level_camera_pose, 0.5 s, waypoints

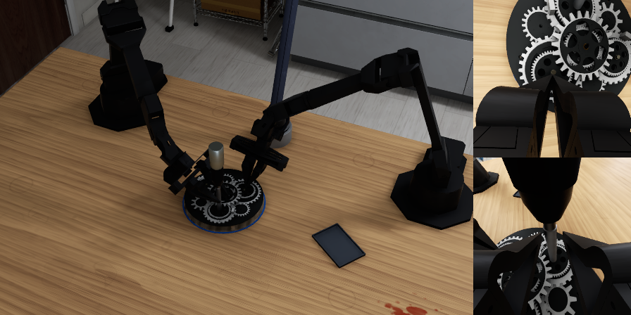R -59 1145 1097, 70 56 -45, -58 7 -81, 27. L 13 1187 1182, -30 92 -27, -88 -16 45, 0. Camera 1231, -1 68 73, 100 1 0
R485786524570556455442507419027 L503797546470592473412484545000

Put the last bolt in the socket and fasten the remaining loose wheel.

R485786525565557450436507424001 L503797546471591472412485545000
